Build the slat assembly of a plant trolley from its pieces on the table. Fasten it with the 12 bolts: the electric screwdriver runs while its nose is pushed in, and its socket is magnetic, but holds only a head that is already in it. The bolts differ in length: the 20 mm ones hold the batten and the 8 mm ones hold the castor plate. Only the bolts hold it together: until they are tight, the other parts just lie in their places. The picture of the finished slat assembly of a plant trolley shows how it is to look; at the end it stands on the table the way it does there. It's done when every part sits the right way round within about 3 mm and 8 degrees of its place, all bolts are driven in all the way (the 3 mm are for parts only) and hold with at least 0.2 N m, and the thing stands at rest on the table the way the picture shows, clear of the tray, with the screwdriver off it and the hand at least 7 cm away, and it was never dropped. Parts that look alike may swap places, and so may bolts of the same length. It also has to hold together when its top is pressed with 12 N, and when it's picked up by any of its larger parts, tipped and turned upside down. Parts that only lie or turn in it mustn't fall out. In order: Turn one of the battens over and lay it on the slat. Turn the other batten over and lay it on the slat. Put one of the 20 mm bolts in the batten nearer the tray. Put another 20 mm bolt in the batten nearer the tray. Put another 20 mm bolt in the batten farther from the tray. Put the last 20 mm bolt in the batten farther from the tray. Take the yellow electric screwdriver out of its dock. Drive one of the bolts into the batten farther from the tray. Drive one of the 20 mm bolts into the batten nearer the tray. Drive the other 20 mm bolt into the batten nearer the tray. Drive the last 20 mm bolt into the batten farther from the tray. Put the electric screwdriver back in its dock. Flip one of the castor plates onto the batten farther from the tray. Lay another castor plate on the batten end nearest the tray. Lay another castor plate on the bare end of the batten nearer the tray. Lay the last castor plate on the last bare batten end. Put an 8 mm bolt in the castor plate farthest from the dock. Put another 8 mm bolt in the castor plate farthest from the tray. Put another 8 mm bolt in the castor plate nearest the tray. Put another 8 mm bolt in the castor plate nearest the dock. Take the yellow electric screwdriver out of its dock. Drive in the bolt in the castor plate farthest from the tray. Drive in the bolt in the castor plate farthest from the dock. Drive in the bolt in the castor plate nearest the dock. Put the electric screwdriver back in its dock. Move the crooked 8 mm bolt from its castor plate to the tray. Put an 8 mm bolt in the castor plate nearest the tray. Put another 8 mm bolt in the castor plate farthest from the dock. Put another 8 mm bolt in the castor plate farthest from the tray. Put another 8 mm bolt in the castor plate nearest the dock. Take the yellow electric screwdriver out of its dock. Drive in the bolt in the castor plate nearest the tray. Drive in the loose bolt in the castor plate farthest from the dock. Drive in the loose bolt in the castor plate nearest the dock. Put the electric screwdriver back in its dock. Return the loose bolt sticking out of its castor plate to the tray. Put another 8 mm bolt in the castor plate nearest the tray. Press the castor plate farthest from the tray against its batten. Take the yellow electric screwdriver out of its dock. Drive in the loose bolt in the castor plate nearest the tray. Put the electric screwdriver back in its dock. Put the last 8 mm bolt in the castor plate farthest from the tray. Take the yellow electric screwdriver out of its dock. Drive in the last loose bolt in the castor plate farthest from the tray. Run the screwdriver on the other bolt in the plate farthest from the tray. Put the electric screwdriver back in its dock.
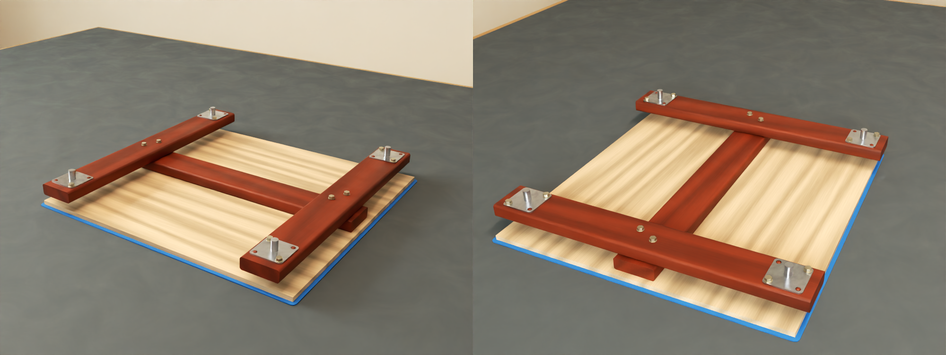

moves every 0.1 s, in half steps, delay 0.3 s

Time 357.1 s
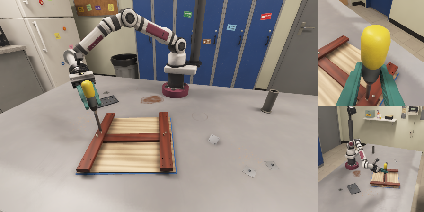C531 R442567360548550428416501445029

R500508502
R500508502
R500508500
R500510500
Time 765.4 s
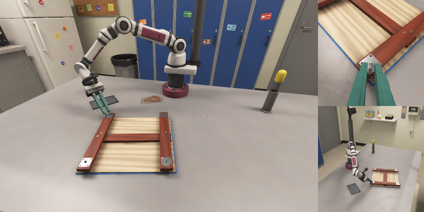C531 R437597396549571449427501431012

R500502500
hold
R500502498500500500488
hold
R500500500
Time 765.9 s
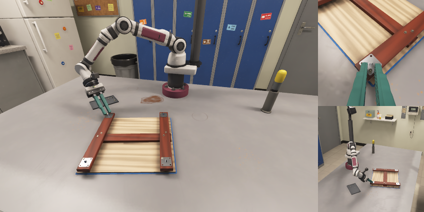C531 R437598396548571449427500431012

hold
hold
hold
hold
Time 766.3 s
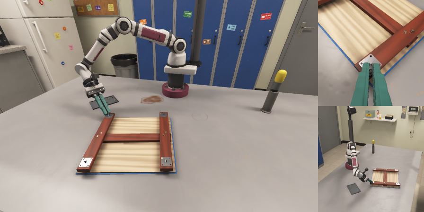C531 R437598395548571449427500431006

hold
hold
hold
hold
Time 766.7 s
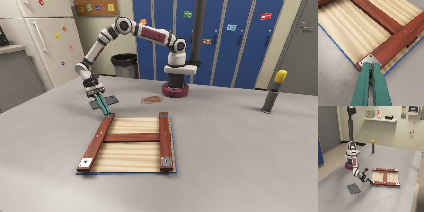C531 R437598395548571449427500431006

hold
hold
hold
hold
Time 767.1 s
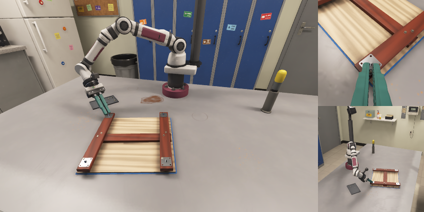C531 R437598395548571449427500431006

hold
hold
hold
hold
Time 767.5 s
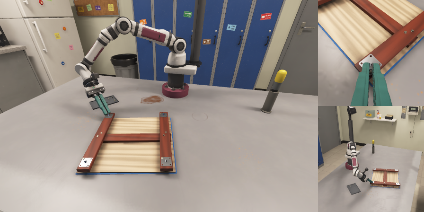C531 R437598395548571449427500431006

hold
hold
hold
hold
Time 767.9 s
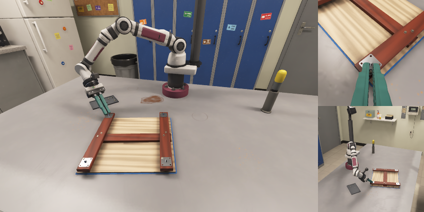C531 R437598395548571449427500431006

hold
hold
hold
hold
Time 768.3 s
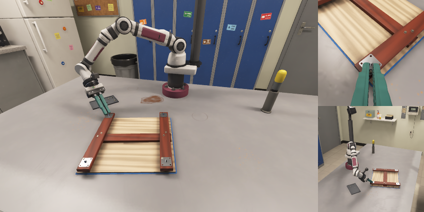C531 R437598395548571449427500431006

hold
hold
hold
hold
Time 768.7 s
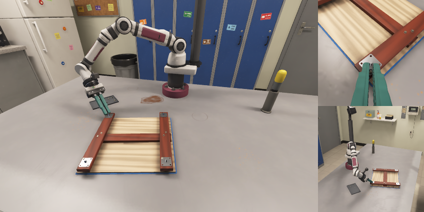C531 R437598395548571449427500431006

hold
hold
hold
hold
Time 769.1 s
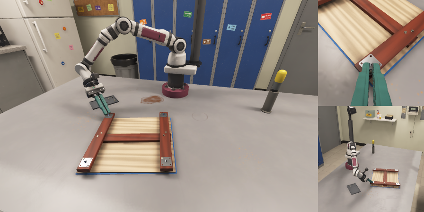C531 R437598395548571449427500431006

hold
hold
hold
hold
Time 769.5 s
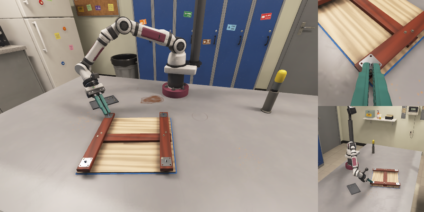C531 R437598395548571449427500431006

hold
hold
hold
hold
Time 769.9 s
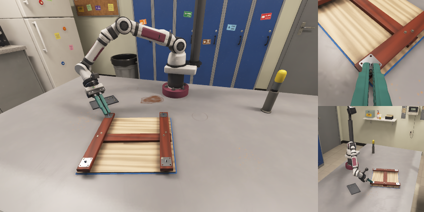C531 R437598395548571449427500431006

hold
hold
hold
hold
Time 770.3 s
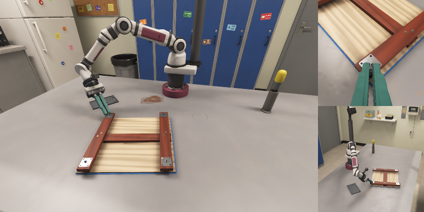C531 R437598395548571449427500431006

hold
hold
hold
hold
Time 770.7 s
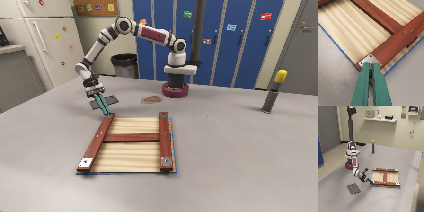C531 R437598395548571449427500431006

hold
hold
hold
hold
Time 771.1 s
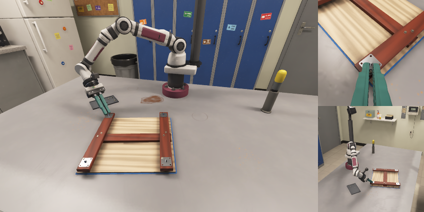C531 R437598395548571449427500431006

hold
R502498500
R502496498
R502496496
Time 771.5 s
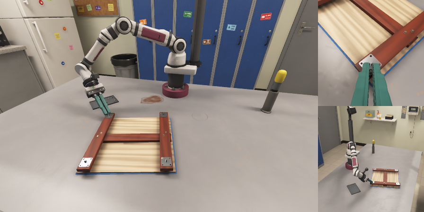C531 R437598395548571449427500431006

R502494498
R502494500
R500492502498500498500
R496492504496502494500
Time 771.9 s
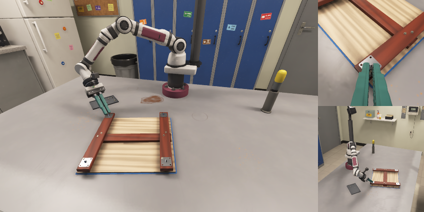C531 R437597395548571449427500431006

R491494511491502491500
R487496515485502485500
R483496519479504481500
R482496523474506478500
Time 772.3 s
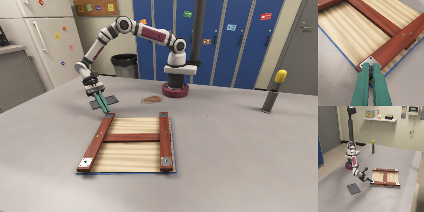C531 R437596396550568446427501432006

R482498525472506476500
R482498525472506476500
R480498523474506478500
R479500519477506480500
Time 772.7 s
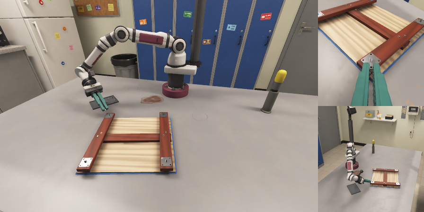C531 R433595400557552436425501434006

R485500515481506485500
R493500511487504491500
R496500506494502494500
hold
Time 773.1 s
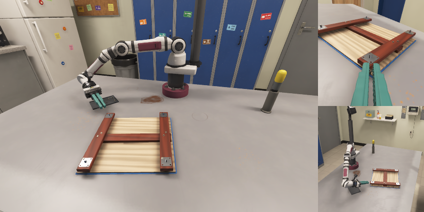C531 R429595405560530426423501437006

hold
hold
hold
hold
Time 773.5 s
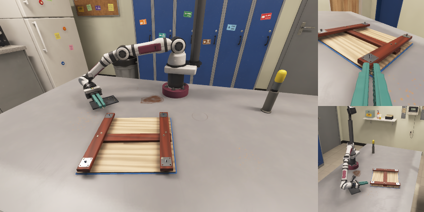C531 R429595406560525424422501438006

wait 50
R500500500498500502500
R502500500496500504500
R502500500494500506500
R502498500493500511500
R502498498493500511500
R502500498494500506500
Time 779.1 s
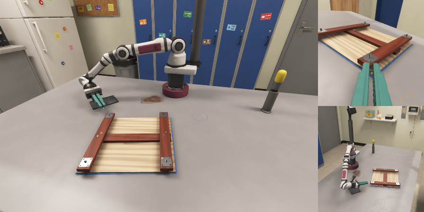C531 R429595406560525424422498438006

R500502498496498504500
R500502498
hold
hold
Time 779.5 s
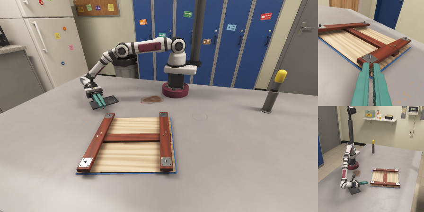C531 R429595406558525422422491438006

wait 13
R502500496
R505500492
R511500487
R515500483
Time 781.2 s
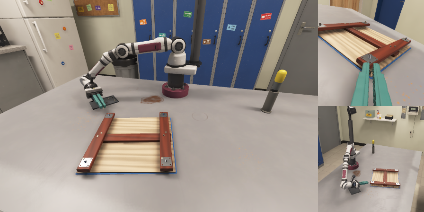C531 R429595405558525423422490438006

R519500479
R520500477
R519500479
R515502483
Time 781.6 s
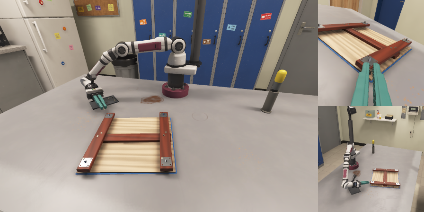C531 R432595402558525423422490438006

R511502485
R507502489
R506504496
R502504498
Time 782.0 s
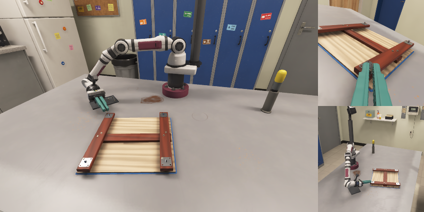C531 R435595398558525423422490438006

R500504498
hold
R500502500
R500504500
